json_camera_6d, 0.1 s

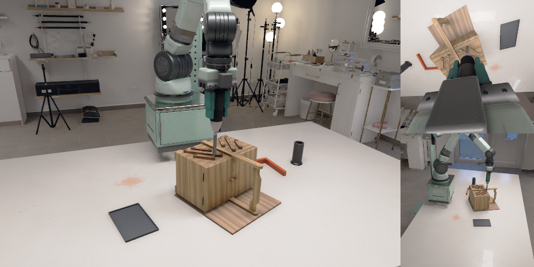R 46 -58 837, -2 94 35, -87 16 -46, 35. Camera 549, 2 -94 -35
{"arm": {"position": [0.046, -0.058, 0.837], "rotation": [0.489, 0.313, -0.815, -0.872, 0.157, -0.463], "gripper": 0.035}}

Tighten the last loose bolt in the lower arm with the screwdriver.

{"arm": {"position": [0.043, -0.057, 0.841], "rotation": [0.489, 0.313, -0.814, -0.872, 0.158, -0.463], "gripper": 0.000}}
